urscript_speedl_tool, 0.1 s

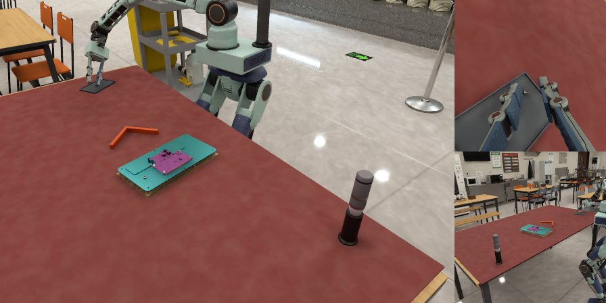R -631 627 1531, 1 62 -79, -67 -58 -46, 28. Base. Camera 671, 0 56 83, 100 1 0

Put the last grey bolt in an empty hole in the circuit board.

speedl(in_tool([-0.005, -0.003, 0.001, -0.35, -0.02, 0.50]), a=5)
rq_move(203)
set_base([0.000, 0.000, 0.00])
